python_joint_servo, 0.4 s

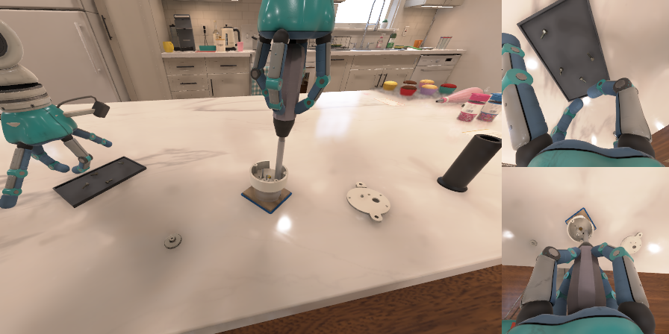R joints 90 39 -75 103 -87 87 27, 423 -78 185, 2 0 -100, -58 -82 -2, 25, tips 0 -18 122, 20 0 123, 0 20 122, -18 0 122. L joints 76 63 -90 94 -90 67 -55, 479 316 47, -1 0 -100, -21 -98 0, 14, tips 0 13 111, 96 0 109, 0 -14 111, -96 0 108. Torso joints 410. Base. Head -5 35. Camera 164 -7 259, 82 -7 -57, -8 -100 0
right.servo_j([1.577, 0.682, -1.310, 1.800, -1.519, 1.516, 0.477])
right.gripper.move(0.025)
right.move_thumb(0.000, -0.018, 0.122)
right.move_index(0.020, 0.000, 0.123)
right.move_middle(0.000, 0.020, 0.122)
right.move_ring(-0.018, 0.000, 0.122)
left.servo_j([1.319, 1.096, -1.566, 1.649, -1.577, 1.168, -0.963])
left.gripper.move(0.014)
left.move_thumb(0.000, 0.013, 0.111)
left.move_index(0.096, 0.000, 0.109)
left.move_middle(0.000, -0.014, 0.111)
left.move_ring(-0.096, 0.000, 0.108)
torso.move(0.410)
base.move(0.000, 0.000, 0.000)
head.move(-0.085, 0.612)

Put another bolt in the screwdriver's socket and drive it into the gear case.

right.servo_j([1.515, 0.664, -1.272, 1.796, -1.568, 1.546, 0.475])
right.gripper.move(0.010)
right.move_thumb(0.000, 0.013, 0.100)
right.move_index(-0.022, 0.001, 0.086)
right.move_middle(0.000, -0.021, 0.087)
right.move_ring(0.022, 0.000, 0.088)
left.servo_j([1.305, 1.085, -1.567, 1.634, -1.584, 1.160, -0.967])
left.move_index(0.096, 0.000, 0.108)
left.move_middle(0.000, -0.013, 0.111)
left.move_ring(-0.096, 0.000, 0.109)
torso.move(0.416)
head.move(-0.082, 0.612)
